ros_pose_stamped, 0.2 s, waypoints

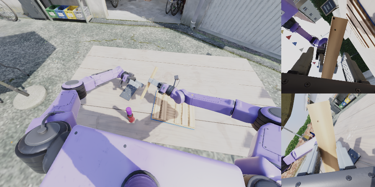R 519 30 965, 44 89 -7, 61 -36 -71, 37. L 488 108 924, -42 -91 0, 64 -30 -71, 64. Base. Camera 115 14 1468, 49 11 -86, 22 -97 0
right_pose: {position: {x: 0.5191, y: 0.0300, z: 0.9652}, orientation: {x: -0.723, y: -0.119, z: -0.396, w: 0.553}}
right_gripper: {position: 0.0370}
left_pose: {position: {x: 0.4883, y: 0.1084, z: 0.9236}, orientation: {x: 0.405, y: 0.580, z: -0.696, w: 0.122}}
left_gripper: {position: 0.0640}
base: {forward: 0.0000, left: 0.0000, turn_left: 0.000}

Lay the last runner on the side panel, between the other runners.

right_pose: {position: {x: 0.5440, y: 0.0065, z: 0.9464}, orientation: {x: -0.789, y: -0.111, z: -0.362, w: 0.485}}
right_gripper: {position: 0.0002}
left_pose: {position: {x: 0.5032, y: 0.1426, z: 0.9226}, orientation: {x: 0.411, y: 0.581, z: -0.693, w: 0.119}}
